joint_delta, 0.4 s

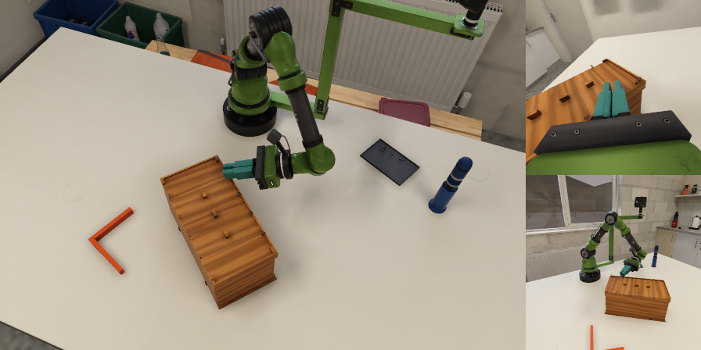R joints -35 32 14 113 -104 122 -70, 334 84 175, 31 -92 -26, -95 -32 0, 6. Camera 871 370 1014, -54 -20 -82, -36 93 1

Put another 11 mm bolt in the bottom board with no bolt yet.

R500503501500501499504494
